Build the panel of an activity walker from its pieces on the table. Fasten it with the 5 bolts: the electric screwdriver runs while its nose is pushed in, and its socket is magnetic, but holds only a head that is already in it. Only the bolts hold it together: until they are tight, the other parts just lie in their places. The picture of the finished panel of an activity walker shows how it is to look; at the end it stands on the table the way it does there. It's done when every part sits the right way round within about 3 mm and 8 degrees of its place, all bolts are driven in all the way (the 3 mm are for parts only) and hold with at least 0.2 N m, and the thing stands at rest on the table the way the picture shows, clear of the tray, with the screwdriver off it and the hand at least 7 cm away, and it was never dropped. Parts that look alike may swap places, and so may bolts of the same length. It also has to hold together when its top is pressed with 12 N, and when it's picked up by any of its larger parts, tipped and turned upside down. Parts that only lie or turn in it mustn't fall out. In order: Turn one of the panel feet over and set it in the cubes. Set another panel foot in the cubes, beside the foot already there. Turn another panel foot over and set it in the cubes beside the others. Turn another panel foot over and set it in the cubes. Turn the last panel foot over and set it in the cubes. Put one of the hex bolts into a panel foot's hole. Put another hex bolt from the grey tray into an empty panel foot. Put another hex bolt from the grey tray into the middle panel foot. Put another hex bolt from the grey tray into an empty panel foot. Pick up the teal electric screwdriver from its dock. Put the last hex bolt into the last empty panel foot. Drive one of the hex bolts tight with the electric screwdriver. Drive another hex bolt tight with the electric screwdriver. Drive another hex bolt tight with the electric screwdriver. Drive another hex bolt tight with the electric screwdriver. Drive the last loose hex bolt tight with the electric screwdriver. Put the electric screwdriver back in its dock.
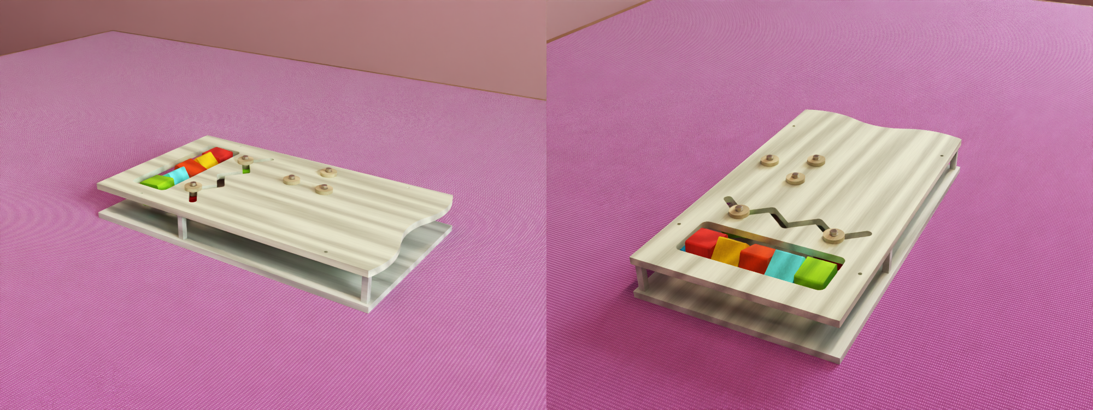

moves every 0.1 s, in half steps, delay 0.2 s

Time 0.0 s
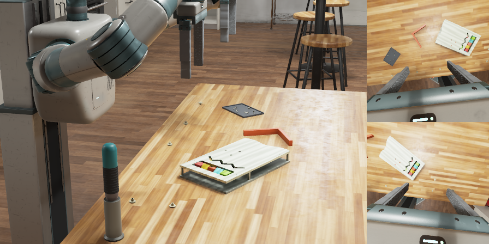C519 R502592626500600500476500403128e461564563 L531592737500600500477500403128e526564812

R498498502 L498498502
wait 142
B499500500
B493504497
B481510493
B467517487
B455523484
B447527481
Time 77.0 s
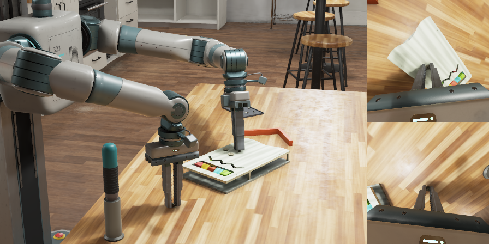C519 R488679612499600500409500458014e414580584 L538669685506596474520473406016e513613785

L498502502531500506500
L498502500537498508500
L498500498537498508500
L498500500525500505500
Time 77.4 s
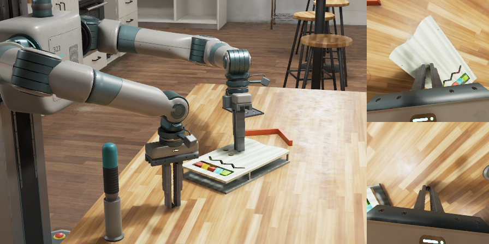C519 R488679612499600500409500458014e414580584 L538669685503599485521485403016e513611779

L498498500
hold
R499498504500502498486
hold
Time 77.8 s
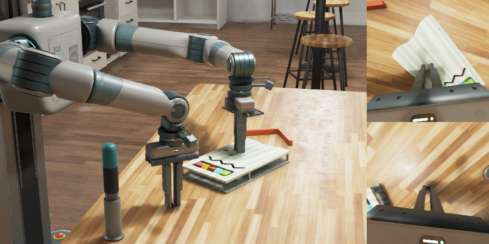C519 R488679612499600500409500458014e414580584 L538669685500600500522500402016e511607766

hold
hold
hold
hold
hold
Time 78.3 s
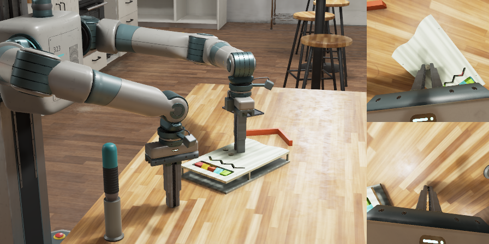C519 R488678612500600501409501459007e413581584 L538669685500600500521500402016e511606766

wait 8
L498500502
L498504502500498500500
L498508502500494500500
L498512500500488500500
L498510500500484500500
L498508500498482500500
L498504500
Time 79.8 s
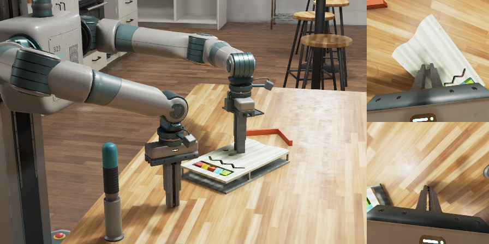C519 R488678612500600501409501459007e413581584 L538670685500600500524500403016e511607766

L498500500
hold
L498498500500498502515
L498500500500500502510
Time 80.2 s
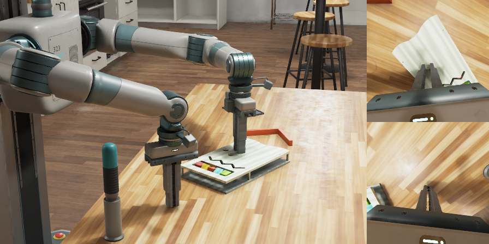C519 R488678612500600500409500459007e413581584 L538670685501600500531500405016e511607766

hold
hold
R500494502 L499492504
R500472502 L497470504498498500500
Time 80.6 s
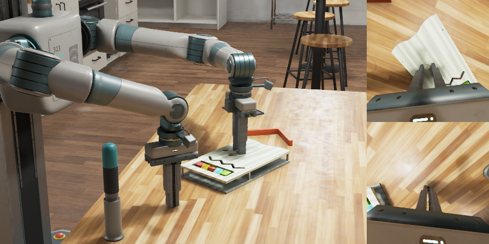C519 R488678612500600501409500459007e413581584 L538670685500600500531500405026e511607765

R499444504502500500500 L493442507495496505500
R498410510514506501500 L479412512484490517500
R496390522529512500500 L465396520471484531500
R493380533543518501500e458482485 L454392527461478543500
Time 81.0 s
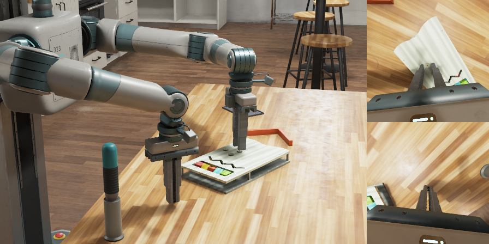C519 R488674612500600501409501459007e412579584 L537665685498600498533499405026e511605766

R490380547553522501500 L443394531455474552505
R489386563557524499500 L434400535452474556500
R486394577561526500500 L429404539452474556497
R484400591561526500500 L425404538452474556500
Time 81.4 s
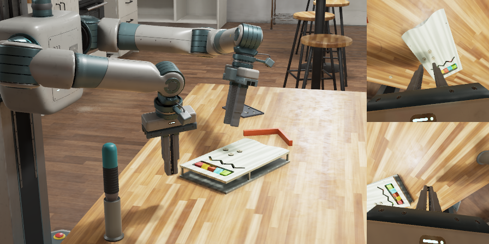C519 R487655617502597524405509469007e405576582 L530648689477594476546489412031e514604779

R482406598561526500500e457518483 L423406539452472558500
R481412604561526500500 L423408539452472558500
R482418607562526498500 L423410539452474558500
R482420609564526499500 L421412539452474558500
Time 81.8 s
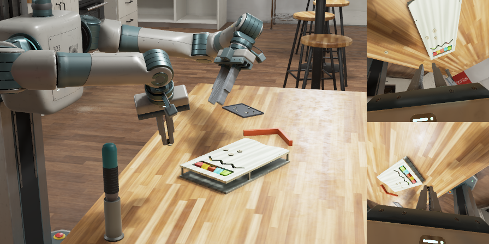C519 R485639631508583554402517488007e397578578 L518632695457574448563483424028e514612799

R480424608564526499500 L419414537452474558500
R480424608563526501500 L418416534452474558500
R480424608563526501500e453538488 L414414530450474557500
R480426608561526500500 L409416516452474554500
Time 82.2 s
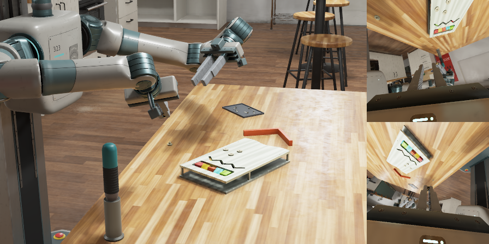C519 R482626649519560578402518509007e388583575 L505618701449542425579487440028e508626818

R482430609562526498500 L408422502457478549500
R486430609562526498500 L420440480471486533500
R490432610562526498500 L440462465484494519500
R498438612555524499500 L464482468
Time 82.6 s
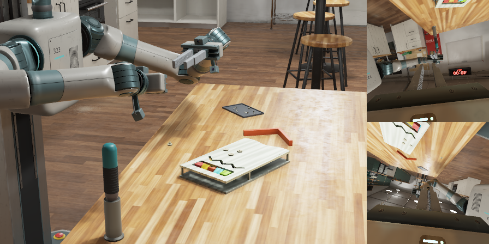C519 R480613667531531590405512529007e381589574 L491605703454507411589497454028e498641832

R504448609545520501500
R513464598529512500500 L495498497498500502500
R518478581 L498498502
R514490552
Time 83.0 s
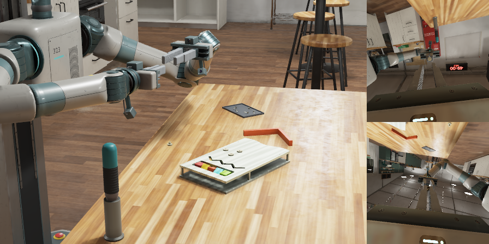C519 R480603684543504590410501543007e381598573 L485602698455500411589500455028e498644830

hold
hold
hold
hold
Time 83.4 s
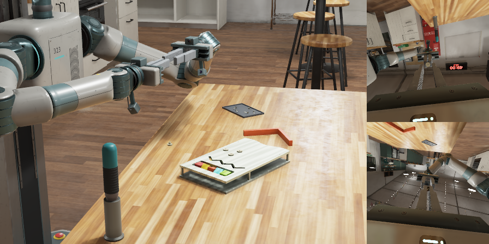C519 R482602693544500590410500544007e390601575 L485602698455500411589500455028e497644830

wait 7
L495500495
L491500486500500498496
L485500474
L482498470
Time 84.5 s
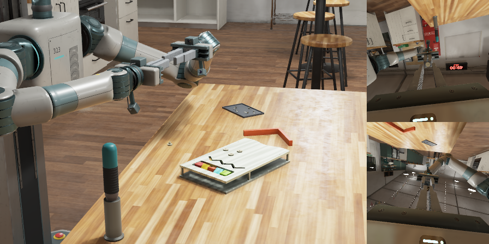C519 R482602693544500590410500544007e390601575 L485602698455500411589500455028e497644830

L485498474
L489498483
L493498493
hold
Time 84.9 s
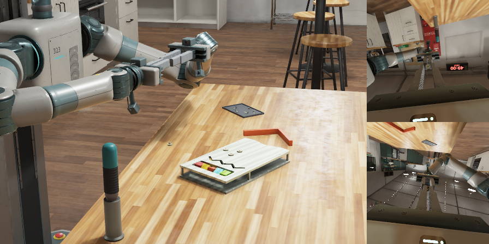C519 R482602693544500590410500544007e390601575 L482602693455500411589500455024e499644826

L496498499
L496498499500500500476
hold
hold
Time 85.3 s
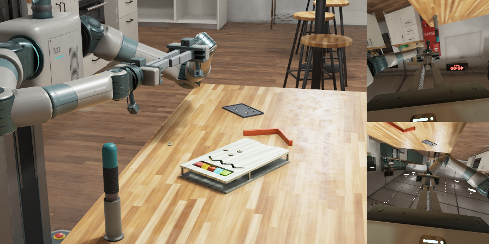C519 R482602692544500590410500544007e390601575 L482602692455500411589500455024e499644825

hold
hold
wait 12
R499498504500500500514
R499498504500500500509
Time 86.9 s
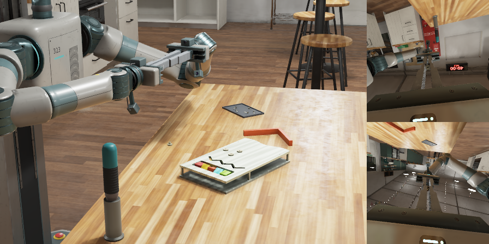C519 R482602692544500590410500544007e389601575 L482602692456500410590500456016e499644825

hold
hold
R496500499e498492500 L503502505
R484498478 L517512516
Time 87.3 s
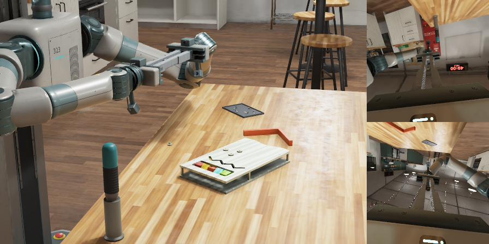C519 R482602692545500590410500545016e389601575 L482602692455500411589500455016e499644825

R472498449 L532526521505504495500
R456500416 L545548511518514481500
R445498391 L551560492531524469500
R439496377 L552568476543532460500
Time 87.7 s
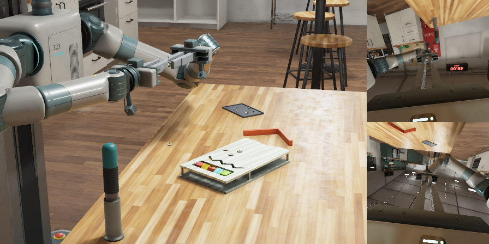C519 R480602688545500590410500545016e386600574 L485604694454502411589499454016e498644827

R434496374 L550570467548534457500
R433496376 L548568465548534453500
R436498385 L546568462548534453500
R446498403 L544568462549534451500
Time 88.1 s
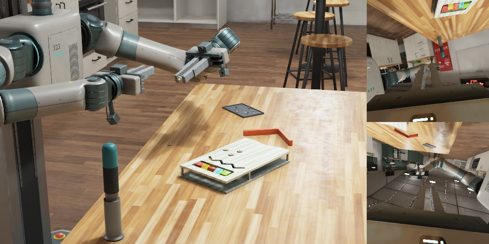C519 R470602668545500589411500545016e365599573 L494616690443531424578493438016e505634816

R459498430 L541568459548534453500
R475496460 L541568461548534453500
L541570461548536453500
L541570461549536451500
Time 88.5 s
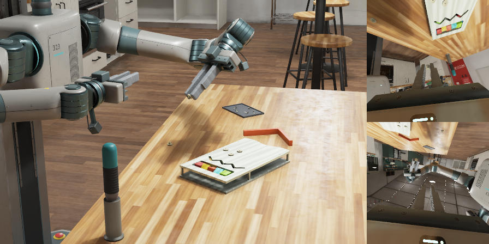C519 R461602652545500589411500545016e349598574 L501627683442564449562493422016e513618795

L539572461547536450500
L538572463547534450500
L535574466547536450500e458432353
R499498504e504508499 L533576468546536452500
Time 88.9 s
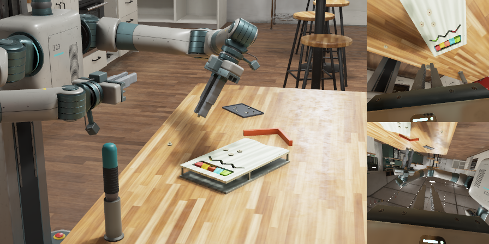C519 R461601651544500590410500544016e347597575 L508639677455587481543502410016e512604771

L528580471544536452500e439458357
Re504512499 L526590475542532455500
L522588480534528462500
L515578489521518476500
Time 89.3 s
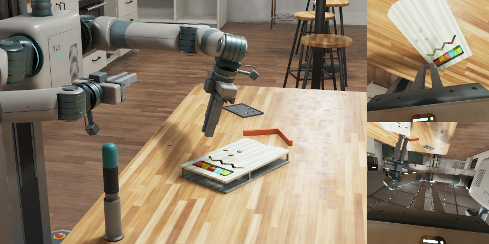C519 R460602651544500590410500544016e347598574 L513653671479597512527518405016e505595747

L507564497
L502540500
hold
hold
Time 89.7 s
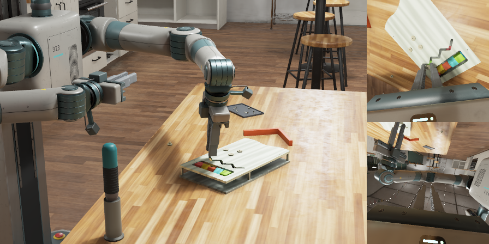C519 R461601651544500590410500544016e347598574 L516665669494596526520527406016e497596734

hold
hold
hold
hold
hold
